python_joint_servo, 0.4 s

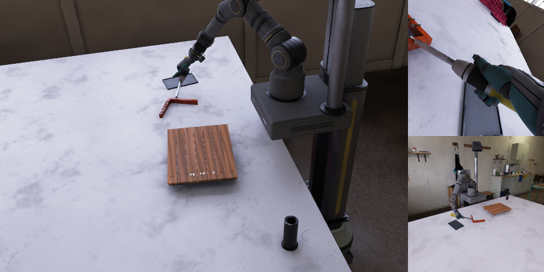R joints 58 50 -1 89 63 29 -91, 404 -389 791, 1 9 -100, 95 -32 -2, 0, tips 57 80 65, 18 26 65, 4 24 53. Torso joints 531. Base. Camera 575 1418 1802, -10 -80 -59, -98 18 -6
arm.servo_j([1.004, 0.881, -0.015, 1.547, 1.104, 0.509, -1.592])
arm.gripper.move(0.000)
arm.move_thumb(0.057, 0.080, 0.065)
arm.move_index(0.018, 0.026, 0.065)
arm.move_middle(0.004, 0.024, 0.053)
torso.move(0.531)
base.move(0.000, 0.000, 0.000)

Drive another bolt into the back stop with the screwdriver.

arm.servo_j([1.005, 0.881, -0.016, 1.546, 1.102, 0.513, -1.591])
arm.move_thumb(0.054, 0.080, 0.067)
arm.move_index(0.018, 0.025, 0.058)
arm.move_middle(0.004, 0.027, 0.049)
